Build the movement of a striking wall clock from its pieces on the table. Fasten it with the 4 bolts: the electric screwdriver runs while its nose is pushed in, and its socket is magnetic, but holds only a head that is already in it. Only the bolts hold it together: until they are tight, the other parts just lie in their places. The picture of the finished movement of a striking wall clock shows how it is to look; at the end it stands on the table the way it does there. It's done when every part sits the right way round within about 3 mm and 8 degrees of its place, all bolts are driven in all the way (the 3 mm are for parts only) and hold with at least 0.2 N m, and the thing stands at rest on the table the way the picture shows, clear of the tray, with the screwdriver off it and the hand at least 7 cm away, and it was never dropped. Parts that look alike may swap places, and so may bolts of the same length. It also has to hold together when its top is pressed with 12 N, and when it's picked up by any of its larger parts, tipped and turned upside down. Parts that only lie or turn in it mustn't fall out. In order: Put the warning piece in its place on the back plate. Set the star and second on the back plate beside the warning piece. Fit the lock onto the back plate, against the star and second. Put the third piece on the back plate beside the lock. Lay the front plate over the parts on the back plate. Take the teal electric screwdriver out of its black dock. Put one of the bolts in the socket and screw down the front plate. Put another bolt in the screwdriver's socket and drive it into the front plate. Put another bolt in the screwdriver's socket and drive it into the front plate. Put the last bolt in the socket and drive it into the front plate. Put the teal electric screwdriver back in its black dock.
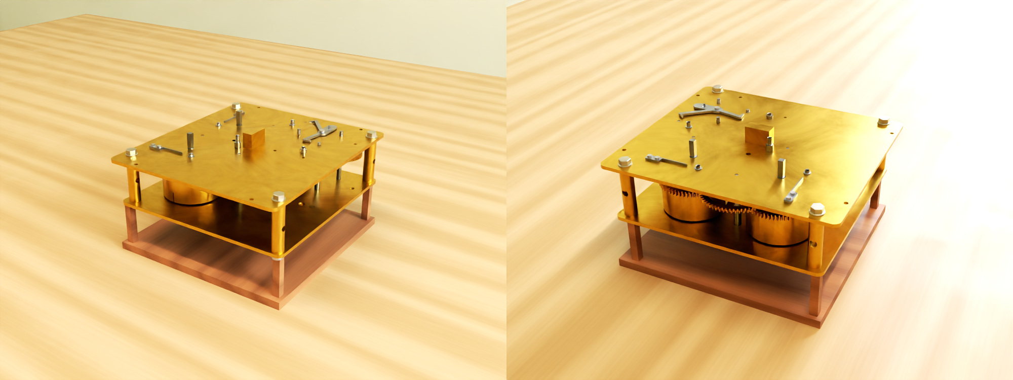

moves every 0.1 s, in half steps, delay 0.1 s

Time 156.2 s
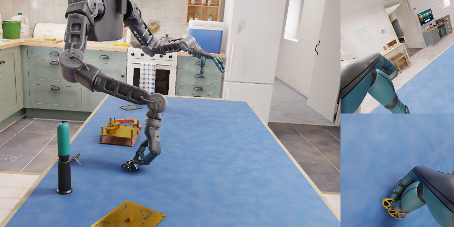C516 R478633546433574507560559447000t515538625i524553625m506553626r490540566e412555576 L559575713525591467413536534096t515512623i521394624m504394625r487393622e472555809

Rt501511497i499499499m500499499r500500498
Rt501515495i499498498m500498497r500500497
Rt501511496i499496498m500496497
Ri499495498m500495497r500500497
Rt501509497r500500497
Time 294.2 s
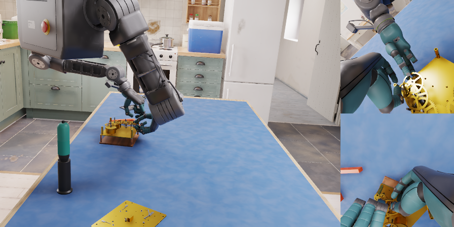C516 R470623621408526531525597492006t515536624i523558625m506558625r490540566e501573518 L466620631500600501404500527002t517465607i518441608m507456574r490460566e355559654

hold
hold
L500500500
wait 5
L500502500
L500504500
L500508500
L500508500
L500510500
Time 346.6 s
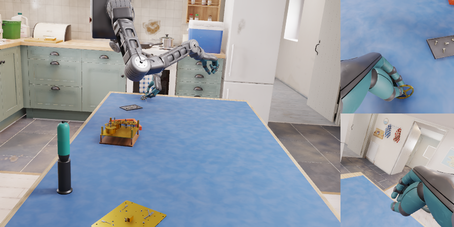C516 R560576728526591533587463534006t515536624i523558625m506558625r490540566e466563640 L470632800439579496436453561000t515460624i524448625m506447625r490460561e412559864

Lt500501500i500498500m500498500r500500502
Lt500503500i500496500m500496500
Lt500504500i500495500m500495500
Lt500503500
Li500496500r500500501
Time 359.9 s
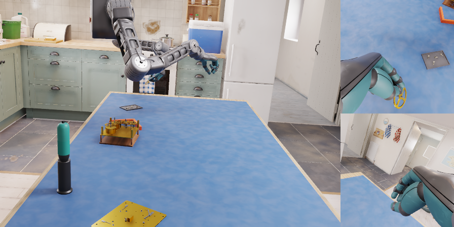C516 R560576728526591533587463534006t515536624i523558625m506558625r490540566e466563640 L474608800438579496436453561000t516458623i524451625m506450624r490456556e415553869

L500560500
L499560502
L498554499
L498546499
L502534501
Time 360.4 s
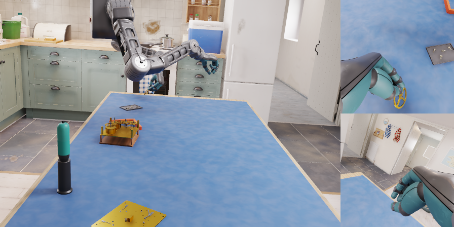C516 R560576728526591533587463534006t515536624i523558625m506558625r490540566e466563640 L473623800438579496436453561000t516457623i524451625m506450624r490456556e414557865

L502522501
L500510500
hold
L500500500
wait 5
L500504500
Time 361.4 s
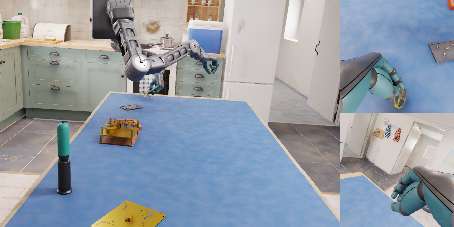C516 R560576728526591533587463534006t515536624i523558625m506558625r490540566e466563640 L474627800439579496436453561000t516457623i524451625m506450624r490456556e414558864

L500508500
L501512498
L501514498
L500516500
L498514499
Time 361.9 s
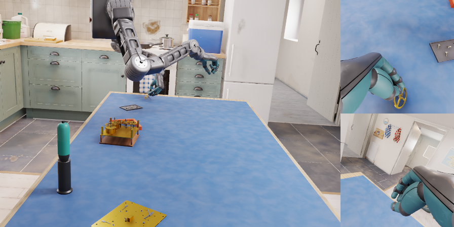C516 R560576728526591533587463534006t515536624i523558625m506558625r490540566e466563640 L474630800439579496436453561000t516457623i524451625m506450624r490456556e414559863

L498512499
L500508500
hold
L501504502
hold
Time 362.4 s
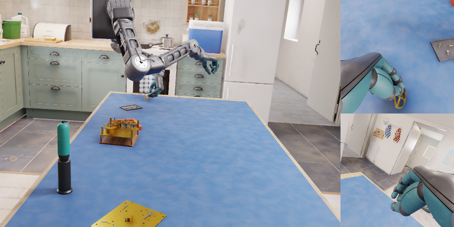C516 R560576728526591533587463534006t515536624i523558625m506558625r490540566e466563640 L474632800439579496436453561000t517457623i524451625m506451624r490456556e414560862

hold
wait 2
Li498504498
Lt500497499i499502499m500501500
Lt500501500i501500500m500499500
Lt500503500i500498500m500497500
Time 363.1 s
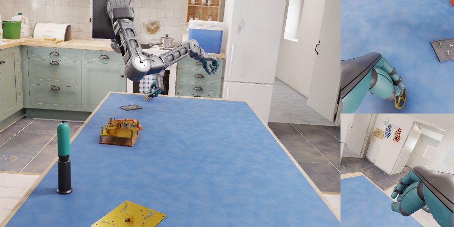C516 R560576728526591533587463534006t515536624i523558625m506558625r490540566e466563640 L474632799439579496436453561000t517457623i524450625m506451624r490456556e414560862

Lt499504500i500496500m500495500
Lt499507500i501489500m500489500r500501503
Lt499507501i501488500m500491501r500503506
Lt499506501i500492500m500493501r500503506
Lt499503501r500502506
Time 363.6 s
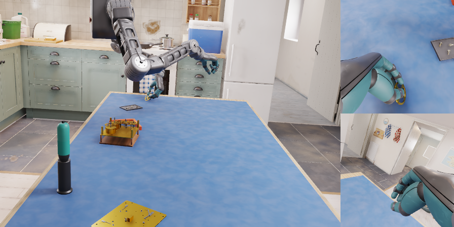C516 R560576728526591533587463534006t515536624i523558625m506558625r490540566e466563640 L474632800439579496436453561012t516466624i525438625m506440625r490459561e414560862

Lr500501505
Lt499501500
Lr500500502
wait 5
L500498500
L502494501
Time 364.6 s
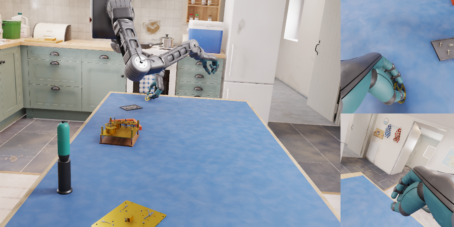C516 R560576728526591533587463534006t515536624i523558625m506558625r490540566e466563640 L474632800439579496436453561015t515468624i524438625m506439625r490460566e414560862

L506488500
L512480502
L516464501
L520450502
L522440502
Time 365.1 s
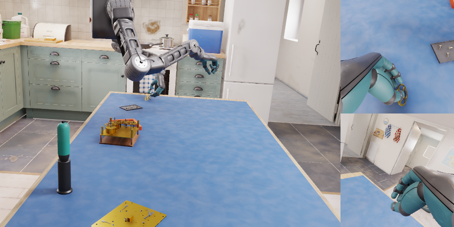C516 R560576728526591533587463534006t515536624i523558625m506558625r490540566e466563640 L476626800439579496436453561015t515468624i524438625m506438625r490460566e416558863

L518438501
L514448502
L510466501
L504484499
hold
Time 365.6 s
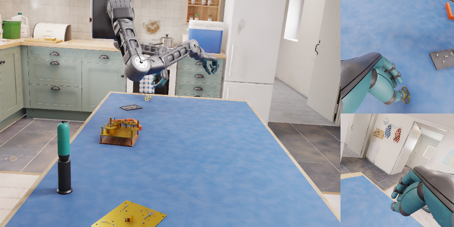C516 R560576728526591533587463534006t515536624i523558625m506558625r490540566e466563640 L480614800439579496436453561015t515468624i524438625m506438625r490460566e419556865

L500500500
hold
hold
hold
hold
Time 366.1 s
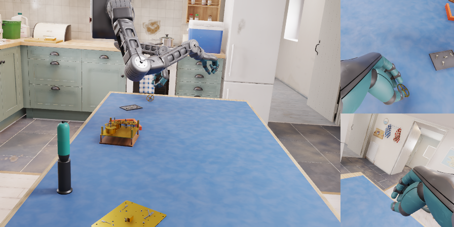C516 R560576728526591533587463534006t515536624i523558625m506558625r490540566e466563640 L480613800439579496436453561015t515468624i524438625m506438625r490460566e419556865

hold
hold
hold
hold
hold
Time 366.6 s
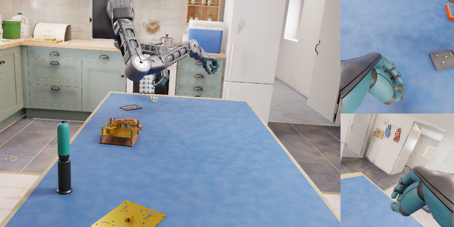C516 R560576728526591533587463534006t515536624i523558625m506558625r490540566e466563640 L480613800439579496436453561015t515468624i524438625m506438625r490460566e419556865

hold
hold
hold
hold
hold
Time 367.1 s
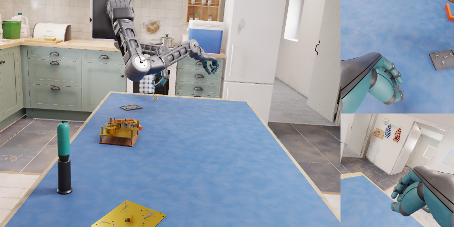C516 R560576728526591533587463534006t515536624i523558625m506558625r490540566e466563640 L480613800439579496436453561015t515468624i524438625m506438625r490460566e419556865

hold
hold
hold
hold
hold
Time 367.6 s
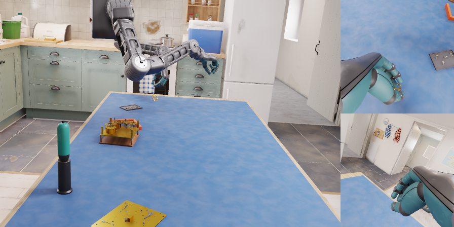C516 R560576728526591533587463534006t515536624i523558625m506558625r490540566e466563640 L480613800439579496436453561015t515468624i524438625m506438625r490460566e419556865

hold
hold
hold
hold
hold
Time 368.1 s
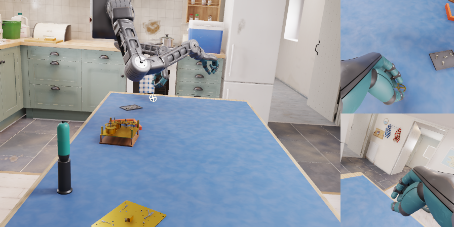C516 R560576728526591533587463534006t515536624i523558625m506558625r490540566e466563640 L480613800439579496436453561015t515468624i524438625m506438625r490460566e419556865

hold
hold
hold
hold
hold
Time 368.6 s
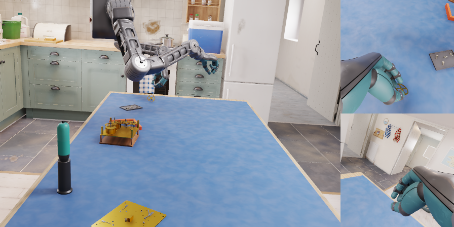C516 R560576728526591533587463534006t515536624i523558625m506558625r490540566e466563640 L480613800439579496436453561015t515468624i524438625m506438625r490460566e419556865

hold
hold
hold
hold
hold
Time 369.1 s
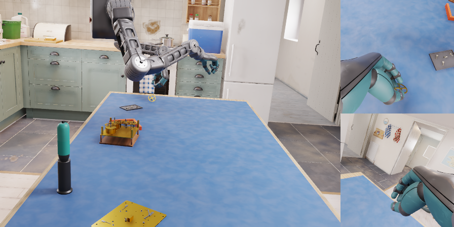C516 R560576728526591533587463534006t515536624i523558625m506558625r490540566e466563640 L480613800439579496436453561015t515468624i524438625m506438625r490460566e419556865

hold
hold
hold
L500494500
L502484501500498500500
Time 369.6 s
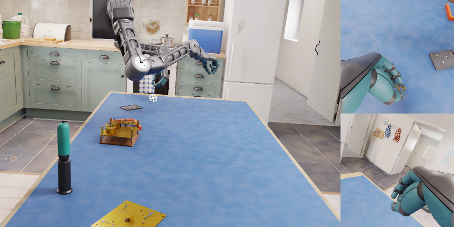C516 R560576728526591533587463534006t515536624i523558625m506558625r490540566e466563640 L480613800439579496436453561015t515468624i524438625m506438625r490460566e419556865

L509474498499496496500
L518464495498494491500
L533462493498492485500
L548464493497488480500
L559468492497484474500
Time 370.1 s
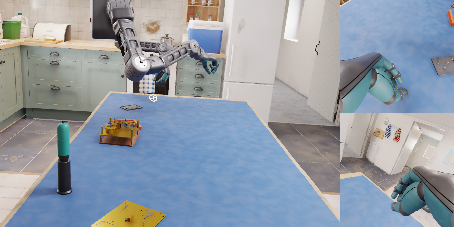C516 R560576728526591533587463534006t515536624i523558625m506558625r490540566e466563640 L484606799444583493431458558015t515468624i524438625m506438625r490460566e420555866

L566472495496480472500
L567474499496478472500
L566474503496478472500
L562472508498478470500
L561470514498476470500
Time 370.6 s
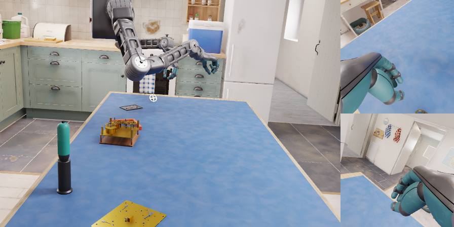C516 R560576728526591533587463534006t515536624i523558625m506558625r490540566e466563640 L504598799470594482412481544015t515468624i524438625m506438625r490460566e420556865

L557470519498476472500
L556470523496476472500
L554468529498476472500
L550466536497476474500
L546466541497474474500
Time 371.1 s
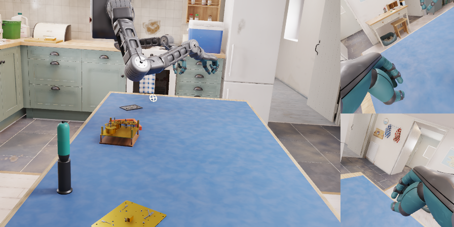C516 R560576728526591533587463534006t515536624i523558625m506558625r490540566e466563640 L518591803496597477403503526015t515468624i524438625m506438625r490460566e418556865

L541468546499474475500
L537468551501474475500
L533466558501472475500
L528468559501474477500
L521472554499476481500
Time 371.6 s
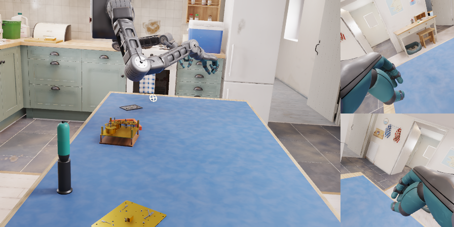C516 R560576728526591533587463534006t515536624i523558625m506558625r490540566e466563640 L531581818526594479404527500015t515468624i524438625m506438625r490460566e412557865

L516478544500480485500
L510486530501486490500
L506492516502492494500
hold
L499500502501500498500
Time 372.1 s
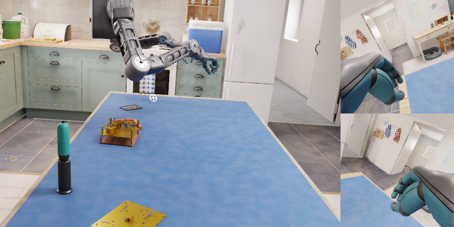C516 R560576728526591533587463534006t515536624i523558625m506558625r490540566e466563640 L535577827538591484408536488015t515468624i524438625m506438625r490460566e410559864

L500500500
hold
hold
B499497501
B497490504
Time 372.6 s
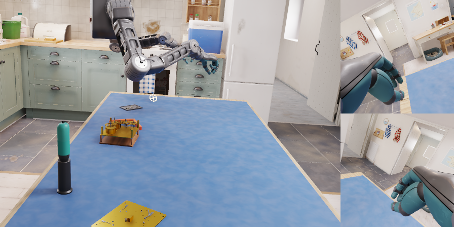C516 R560576728526591533587463534006t515536624i523558625m506558625r490540566e466563640 L535577827539591484408537488015t515468624i524438625m506438625r490460566e410559864

B495480508
B492469513
B488459517
B485451520
B483445522
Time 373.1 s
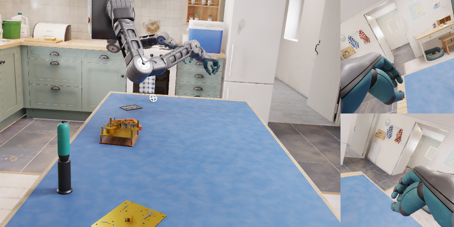C516 R561576721525591534585463537006t515536624i523558625m506558625r490540566e469563629 L531576819539591485408537485015t515468624i524438625m506438625r490460566e405559851

B481440525
B479437527
B477435527
B475435527
B474437527
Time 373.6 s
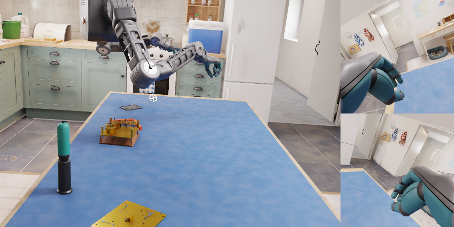C516 R561576701522591536582463544006t515536624i523558625m506558625r490540566e478563601 L523577796540591489410537476015t515468624i524438625m506438625r490460566e394559816

B474441526
B475446524
B477452521
B480459518
B483467514
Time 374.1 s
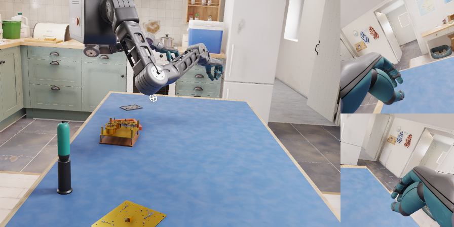C516 R559576681518591537577463552006t515536624i523558625m506558625r490540566e486563574 L513577772541591492413537468015t515468624i524438625m506438625r490460566e383559781

B487477511
B493487506
B498495502
hold
hold
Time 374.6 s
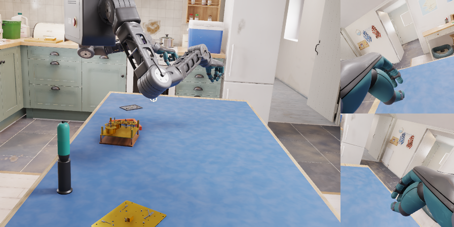C516 R559576674517591538576463554006t515536624i523558625m506558625r490540566e489563565 L509577763541591494414537465015t515468624i524438625m506438625r490460566e379559767

hold
hold
hold
hold
hold
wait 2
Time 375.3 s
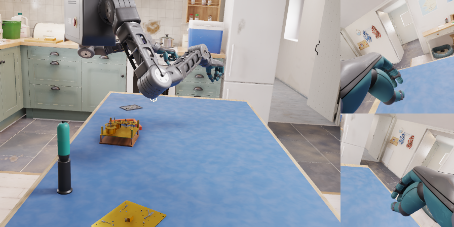C516 R558576674517591538576463554006t515536624i523558625m506558625r490540566e489563565 L509577763541591494414537465015t515468624i524438625m506438625r490460566e379559768

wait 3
L498508506499498502500
L498516514498496506500i500501500
L493530529494490513500t500497500i499501500m500501500
L491542545492486519500t501492498i499503499m500503499r500500498
L484554560491482522500t501488497i499505499m500506498r500500497
L478562568490480526500t501491497r500500497
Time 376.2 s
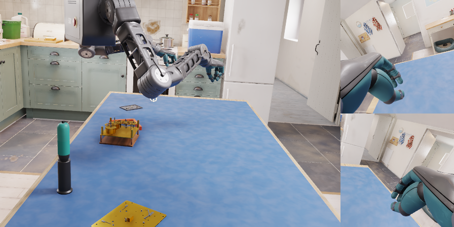C516 R558576674517591538576463554006t515536624i523558625m506558625r490540566e489563565 L508583769534594493413528459011t515465624i523439625m506439625r490460566e380559768

L473562569490478528500t500496499m500503499r500500497
L470560566488478528500t499509503i501496501m500497502r500500503
L465558563488476528500i501497501m500496502
L461554561488476528500
L458550556488476528500
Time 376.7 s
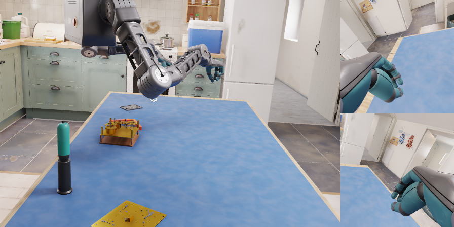C516 R558576674517591538576463554006t515536624i523558625m506558625r490540566e489563565 L499599786512598487420502440008t515464624i524440625m506441625r490460565e383558770

L455546553488476526500
L451544552488476526500
L449542552486476527500
L450538550484476525500
L449534545484476525500
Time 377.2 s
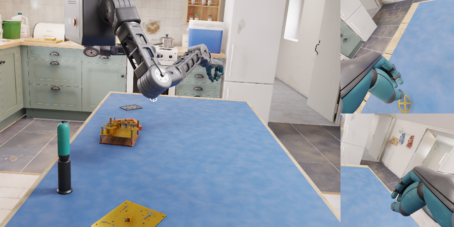C516 R558576674517591538576463554006t515536624i523558625m506558625r490540566e489563565 L485612801491596473439474425011t515467625i524440625m506440625r490460566e386556771

L449530537487478523500
L458524529490482520500
L467518519492486514500
L478510512495490509500
L490504505496494505500
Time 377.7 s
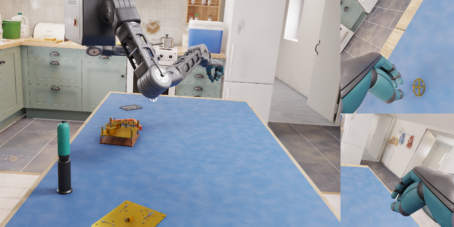C516 R558576674517591538576463554006t515536624i523558625m506558625r490540566e489563565 L473619808481590461459456420011t515467625i524440625m506440625r490460566e389555772

L497502503
hold
hold
hold
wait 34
L500496500
